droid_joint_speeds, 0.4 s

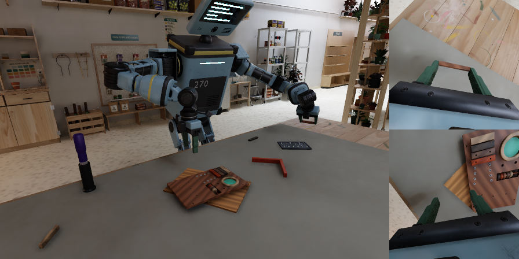R joints 105 65 -103 112 -98 75 -38, 431 -339 122, 0 1 -100, 100 -6 0, 70. L joints 68 50 -59 88 39 -114 136, 462 476 88, -20 59 -79, 95 33 0, 69. Torso joints 457. Base. Camera 1145 -774 472, -80 51 -31, 55 84 -3

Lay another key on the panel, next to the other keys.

[0.00, 0.01, 0.00, 0.00, 0.00, 0.00, -0.01, 0.36, 0.00, 0.00, 0.00, 0.00, 0.00, -0.01, 0.00, 0.47, 0.000, 0.000, -0.038, 0.000]
